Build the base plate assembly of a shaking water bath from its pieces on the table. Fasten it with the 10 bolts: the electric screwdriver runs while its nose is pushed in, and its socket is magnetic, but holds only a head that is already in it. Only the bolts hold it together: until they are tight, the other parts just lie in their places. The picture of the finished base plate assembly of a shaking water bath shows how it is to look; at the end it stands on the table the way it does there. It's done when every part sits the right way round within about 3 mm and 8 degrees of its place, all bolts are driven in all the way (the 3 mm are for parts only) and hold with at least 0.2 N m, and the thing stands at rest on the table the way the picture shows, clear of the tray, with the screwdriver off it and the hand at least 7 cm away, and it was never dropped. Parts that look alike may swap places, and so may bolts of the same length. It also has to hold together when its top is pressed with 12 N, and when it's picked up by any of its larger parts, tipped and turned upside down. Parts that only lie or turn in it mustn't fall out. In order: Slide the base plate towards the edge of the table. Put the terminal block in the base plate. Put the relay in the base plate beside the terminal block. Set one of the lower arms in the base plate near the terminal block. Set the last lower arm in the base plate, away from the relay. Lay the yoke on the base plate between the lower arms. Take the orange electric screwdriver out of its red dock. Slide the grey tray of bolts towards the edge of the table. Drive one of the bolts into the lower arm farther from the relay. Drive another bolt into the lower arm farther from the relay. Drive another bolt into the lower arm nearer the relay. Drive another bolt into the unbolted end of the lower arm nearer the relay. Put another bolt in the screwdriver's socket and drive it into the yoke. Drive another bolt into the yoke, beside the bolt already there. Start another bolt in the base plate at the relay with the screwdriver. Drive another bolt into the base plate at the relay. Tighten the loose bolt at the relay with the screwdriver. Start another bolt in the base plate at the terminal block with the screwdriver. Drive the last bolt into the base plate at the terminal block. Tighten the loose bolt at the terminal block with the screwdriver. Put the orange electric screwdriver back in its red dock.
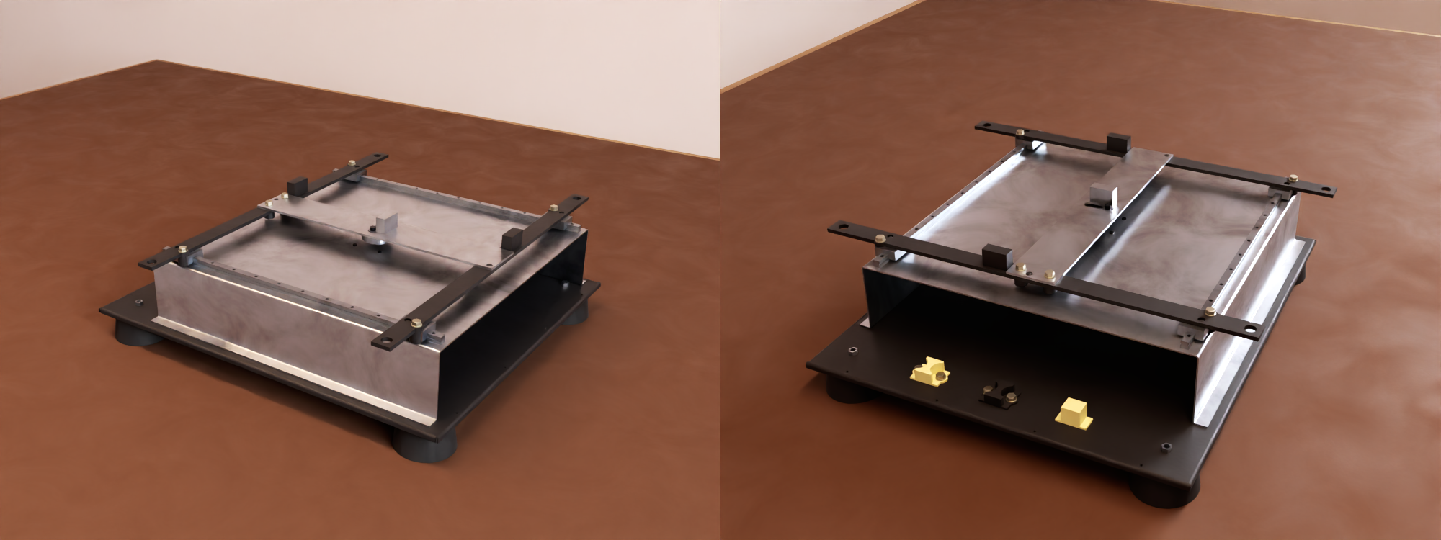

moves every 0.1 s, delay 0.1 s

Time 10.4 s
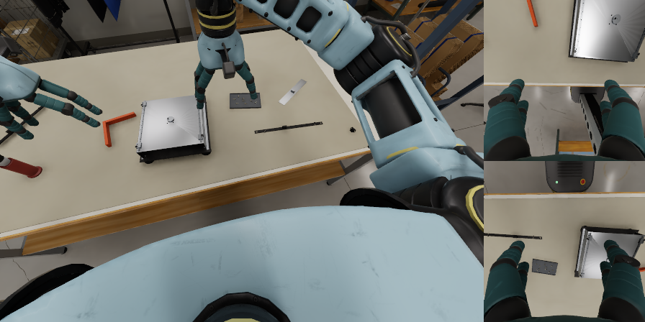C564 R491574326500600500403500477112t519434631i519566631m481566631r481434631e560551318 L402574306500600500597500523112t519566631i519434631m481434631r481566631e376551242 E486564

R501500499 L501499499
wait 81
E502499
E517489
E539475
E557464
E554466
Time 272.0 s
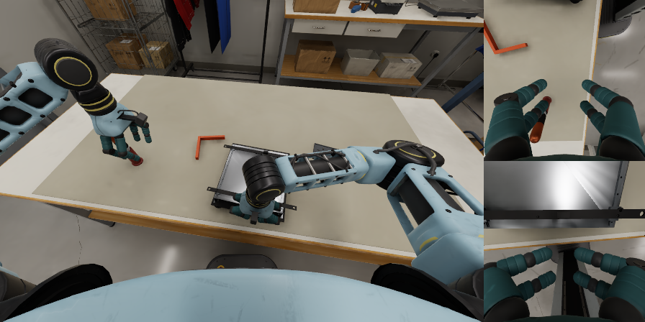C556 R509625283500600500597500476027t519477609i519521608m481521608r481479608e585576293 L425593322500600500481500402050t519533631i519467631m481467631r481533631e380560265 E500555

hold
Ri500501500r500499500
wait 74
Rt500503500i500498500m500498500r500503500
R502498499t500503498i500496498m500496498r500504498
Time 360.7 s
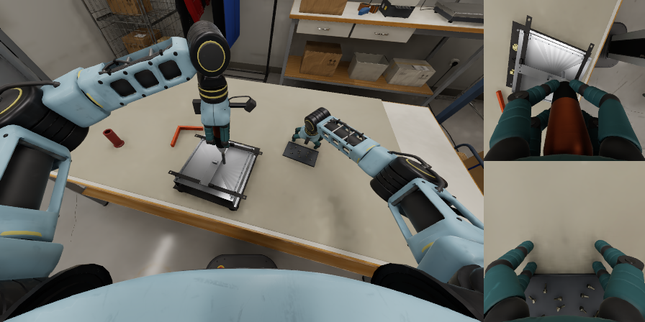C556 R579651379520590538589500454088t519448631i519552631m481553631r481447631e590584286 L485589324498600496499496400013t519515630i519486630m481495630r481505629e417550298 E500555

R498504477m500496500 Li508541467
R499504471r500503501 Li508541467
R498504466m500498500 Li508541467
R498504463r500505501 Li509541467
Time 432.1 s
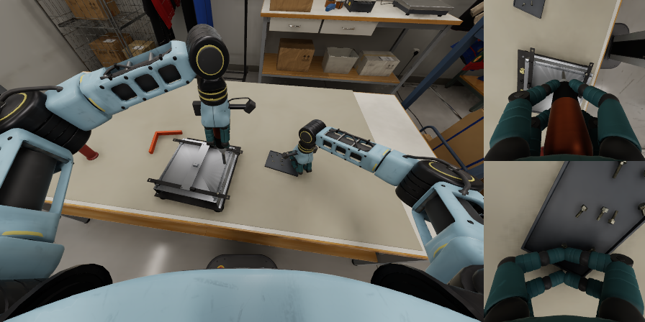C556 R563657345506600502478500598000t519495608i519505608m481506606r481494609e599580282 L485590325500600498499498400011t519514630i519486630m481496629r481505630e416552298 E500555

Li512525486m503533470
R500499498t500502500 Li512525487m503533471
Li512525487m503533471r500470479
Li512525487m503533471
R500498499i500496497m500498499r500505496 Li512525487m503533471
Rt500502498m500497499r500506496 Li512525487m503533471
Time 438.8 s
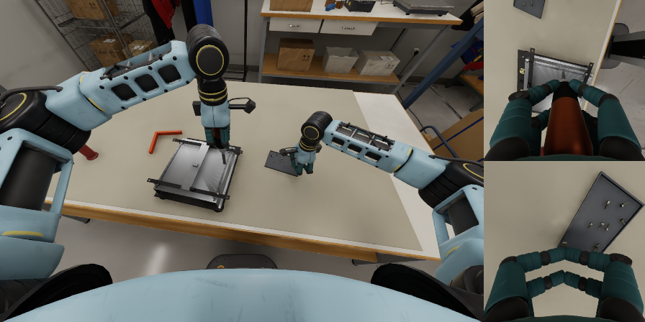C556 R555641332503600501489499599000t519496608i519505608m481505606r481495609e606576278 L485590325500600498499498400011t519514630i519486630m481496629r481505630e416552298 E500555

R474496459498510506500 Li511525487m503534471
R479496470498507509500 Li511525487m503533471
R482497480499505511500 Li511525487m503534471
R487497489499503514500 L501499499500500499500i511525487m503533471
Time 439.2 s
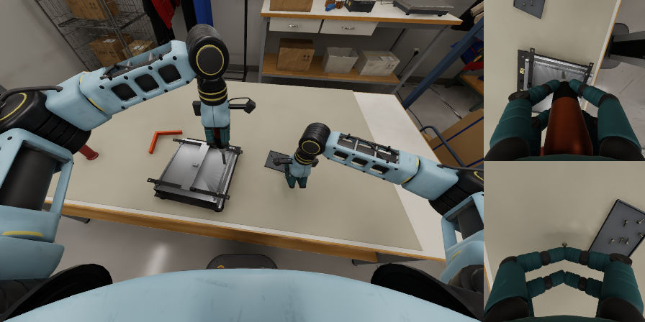C556 R546639319494600501500499600000t519496608i519505608m481505606r481495609e610576273 L485590325500600498499498400011t519514630i519486630m481496629r481505630e416552298 E500555

R489498494499501517500 L504499499500500498500i511525487m503534471
R490499498499500518500 L507500497500500496500i511525487m503534471
R490499499500500518500 L510501496500500493500i511525487m503534471
R491499500500500518500 L514501494500500491500i511525487m503533471
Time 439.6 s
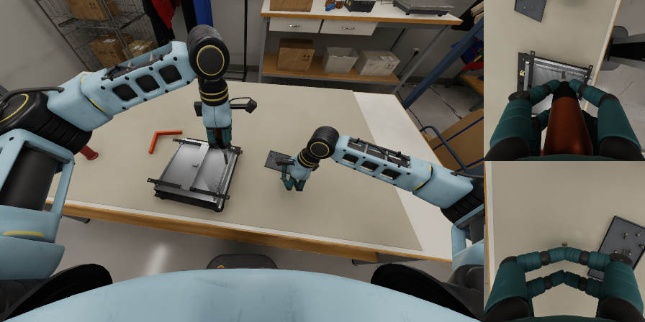C556 R542639318476597500501500600000t519496608i519505608m481505606r481495609e612577269 L487590324502600498499498400011t519514630i519486630m481496629r481505630e416552298 E500555

R491498500501500518500 L517501493501500490500i511525487m503533471
R491499499500500518500 L519501493501500489500i511525487m503533471
R491499499501500517500 L520501493500500488500i511525487m503533471r500470479e498506499
R490500498500500517500 L519501493500500488500i511525487m503533471
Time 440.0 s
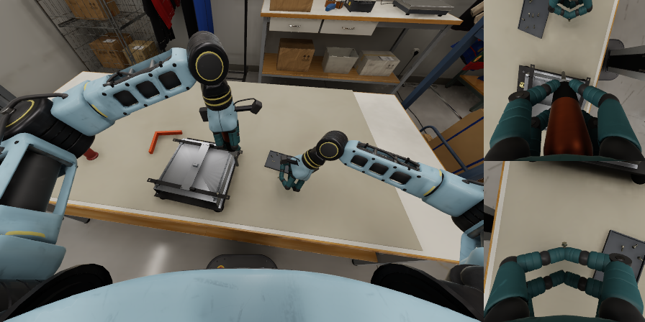C556 R538639318454589500501500600000t519496608i519505608m481505606r481495609e616577263 L494591322516599498499498400011t519514630i519486630m481496629r481505630e415556298 E500555

R490500498500500518500 L518502492500500488500i511525487m503533471
R490500499500500518500 L518503492500500488500i511525487m503533471
R490500500500500518500t500505496i500492494m500494496r500509492 L519503493500500488500i511525487m503533471
R489500500500500518500t500503498i500495497m500497499r500506495 L518503493500500489500i511525487m503533471
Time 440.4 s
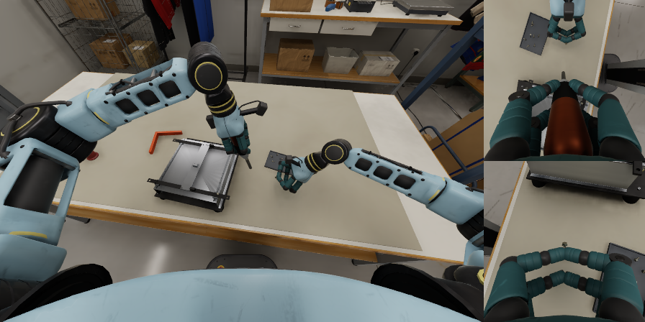C556 R534639318439579500501500600000t519496608i519505608m481505606r481495609e616578261 L500593320528596498498498400011t519514630i519486630m481496629r481505630e415558298 E500555

R489500499500500518500t500501499i500497498m500499500r500504497 L516503494500500490500i511525487m503533471
R490500499501501517500 L514506495500500491500i511525487m503533471
R490500499501501517500 L512508496500500493500i511525487m504533471
R490500499500501517500 L510511496500500495500i511525487m504533471
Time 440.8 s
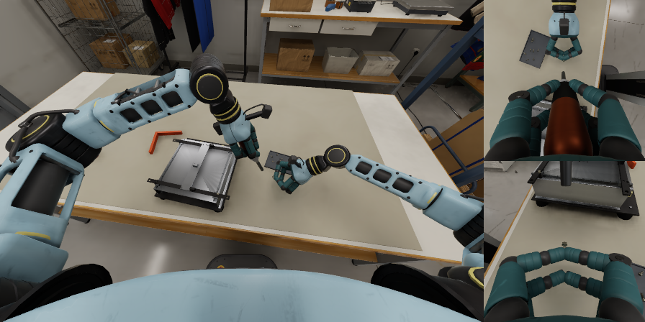C556 R530639318423564501501500600000t519496608i519505608m481506607r481495610e616581258 L507595319539592498498498400011t519514630i519486630m481496629r481505630e414562297 E500555

R490500499500500517500e495512498 L508511497i511525487m504533471
R491499499500500515500 L507511498i511525487m504533471
R492499498501500512500m500497499r500505496 L505509499i510525487m504533471r500470478
R494498498500500509500t500503498i500496497m500496498r500506495 L503507499i510525487m504533471
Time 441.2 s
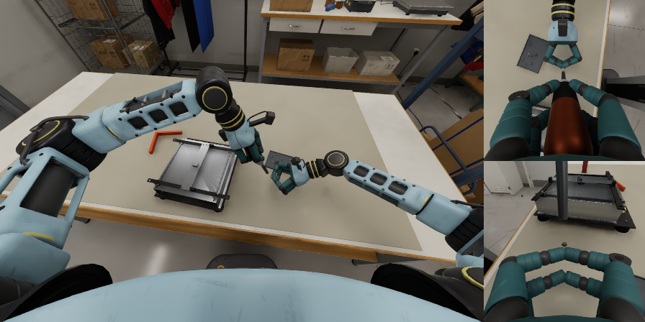C556 R527638318412548501501500600000t519496608i519505608m481507607r481495610e615585257 L510599318542591498498498400011t519514630i519486630m481496629r481505630e415565297 E500555

R496498498500500506500 L501504499i510525487m504533471
R497497499i500495497m500495498r500507495 Li510525487m504533471
R498497499t500503498i500494496m500495497r500508494 Li510525487m504533471
R498497498t500504497i500494495m500494496 Li510525487m504533471
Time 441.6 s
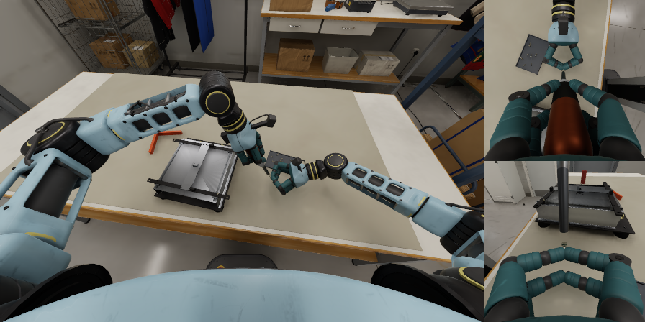C556 R526637318409542501501500600000t519496608i519505608m481506607r481495610e614588256 L511601318542591498498498400011t519514630i519486630m481496629r481505630e416566297 E500555

Ri500493495r500509493 Li510525487m504533471
Rt500505496i500492494m500493496r500509492 Li510525487m504533471
Rr500510492 Li510525487m504533471
Ri500491493m500492495r500510491 Li510525487m504533471
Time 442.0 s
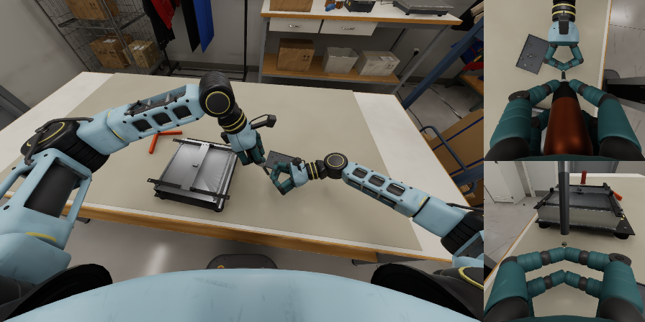C556 R525637318409542501501500600000t519496608i519505608m481506607r481495610e614587256 L511601318542591498498498400011t519514630i519486630m481496629r481505630e416566297 E500555

Rt500506496r500511491 Li510525487m504533471
Li510525487m504533471
Li510525487m504533471r501469478
Rm500492495 Li510525487m504533471r501469478
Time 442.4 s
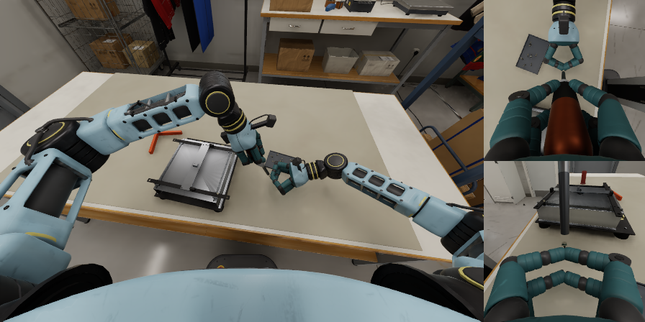C556 R525637318409542501501500600000t519496608i519505609m481506607r481496610e614587256 L511601318542591498498498400011t519514630i519487630m481496629r481505630e416566297 E500555

Li510525487m504533471r501469477
Li510525487m504533471r501469477
Li510525487m504533471r501469477
Li510525487m504533471r501469477
Li510525487m504533471r501469477
Li510525487m504533471r501469477
Li510525487m504533471r501469477
Li510525487m504533471r501469477
Li510525487m504533471r501469477
Li510525487m504533471r501469477
Li510525487m504533471r501469477
Li510525487m504533471r501469477
Li510525488m504533471r501469477
Li510525487m504533471r501469476
Li510525487m504533471r501469476
Li510525487m504533471r501469476
Li510525487m504533471r501469476
Li510525487m504533471r501469476
Li510525487m504533471r501469476
Li510525487m504533471r501469476
Li510525487m504533471r501469476
Li510525487m504533471r501469476
Li510525487m504533471r501468476
Li510525487m504533471r501468476
Li510525487m504533471r501468476
Li510525488m504533471r501468476
Li510525488m504533471r501468476
Li510525487m504533471r502468475
Li510525487m504533471r502468475
Li510525487m504533471r502468475
Li510525487m504533471r502468475
Li510525487m504533471r502468475
Li510525487m504533471r502468475
Li510525487m504533471r502468475
Li510525487m504533471r502468475
R499498499t500505496r500510492 Li510525487m504533471r502468475
R498497499501500500500i500492494m500493496r500509492 Li510525487m504533471r502468475
R498496500t500504497i500493495m500494497r500508493 Li510525487m504533471r502468475
R498495500 Li510525487m504533471r502468475
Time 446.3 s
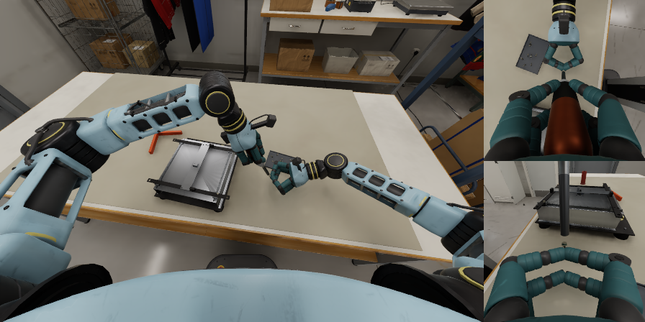C556 R525636318409542501501500600000t519496608i519505609m481506607r481495610e614587256 L511601318542591498498498400011t519514630i519487630m481496629r481505630e416566297 E500555

R498494500 Li510525487m504533471r502468475
R497494499i500494495r500508494 Li510525487m504533471r502468475
R497495499m500495497 Li510525487m504533471r502468474
R498496499 Li510525487m504533471r502468474
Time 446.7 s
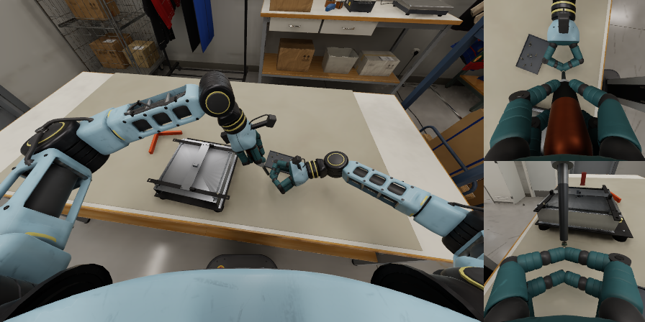C556 R525635318409542501501499600000t519496608i519505609m481506607r481495610e614587256 L511601318542591498498498400011t519514630i519487630m481496629r481505630e416566297 E500555

R498497499 Li510525487m504533471r502468474
R498497499 Li510525487m504533471r502468474
R498497499i500494496 Li510525487m504533471r502468474
R498497498 Li510525487m504533471r502468474
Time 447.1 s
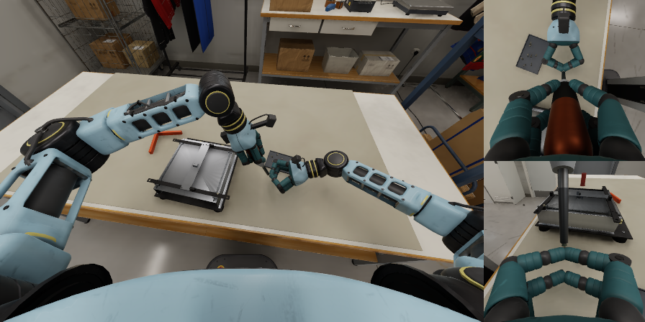C556 R524634318409542501501499600000t519496608i519505609m481506607r481495610e614587256 L511601318542591498498498400011t519514630i519487630m481496629r481505630e416566297 E500555

R498497498r500507494 Li510525487m504533471r502468474
R498497498 Li510525487m504533471r502468474
R499497499t500504497 Li510525487m504533471r502468474
Li510525487m504533471r502468474
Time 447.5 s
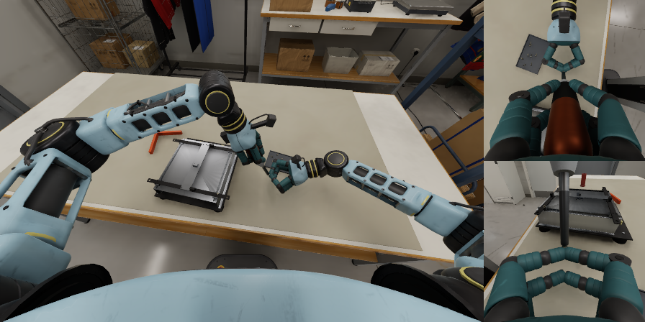C556 R524633318409542501501499600000t519496609i519505609m481506607r481495610e614586256 L511601318542591498498498400011t519514630i519487630m481496629r481505630e416566297 E500555

R499498499 Li510525487m504533471r502468474
Li510525487m504533471r502468474
R498499499 Li510525487m504533471r502468474
Li510525487m504533471r502467474
Li510525487m504533471r502467474
R498498499 Li510525487m504533471r502467474
Li510525487m504533471r502467474
R498497500 Li510525487m504533471r502467474
Li510525487m504533471r502467474
R498497500 Li510525487m504533471r502467474
